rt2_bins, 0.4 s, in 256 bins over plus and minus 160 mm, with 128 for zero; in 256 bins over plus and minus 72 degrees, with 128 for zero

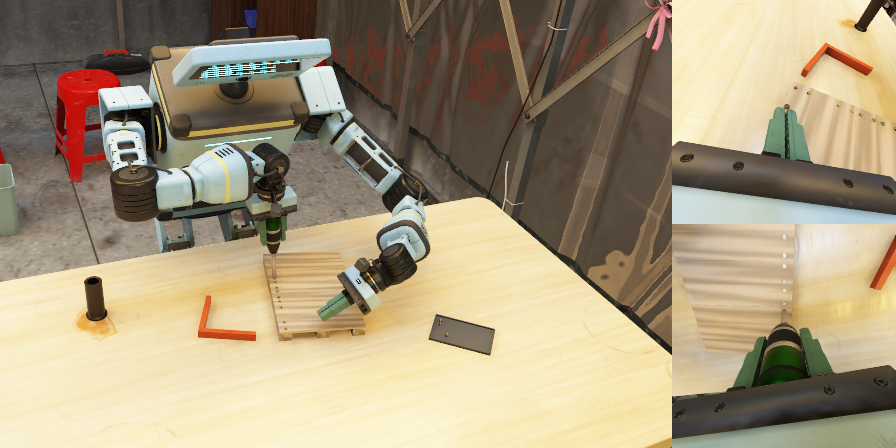R 365 24 156, 0 8 -100, 0 -100 -8, 38. L 570 75 65, 0 -86 -50, -100 0 0, 2. Base. Camera 1734 -542 1150, -74 40 -54, 42 90 9

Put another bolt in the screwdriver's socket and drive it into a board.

0 128 104 124 152 129 128 254 128 128 128 128 128 128 255 128 128 128
